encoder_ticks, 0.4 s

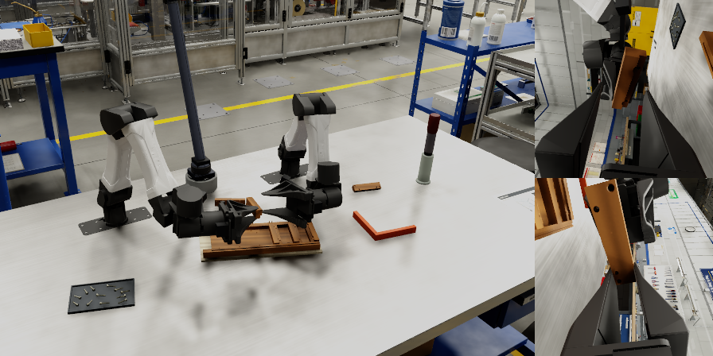R joints 11 20 125 -46 25 72, 425 -56 153, 25 97 -7, -12 11 99, 21. L joints 19 36 121 -85 19 99, 389 1 146, -1 -100 10, 13 -10 -99, 46. Camera 1417 -640 873, -75 47 -48, 52 85 2
2170,2277,3475,1530,2336,2873,21,2265,2463,3426,1080,2266,3171,46

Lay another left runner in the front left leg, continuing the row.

2170,2277,3475,1530,2336,2873,11,2285,2501,3391,1053,2286,3192,46
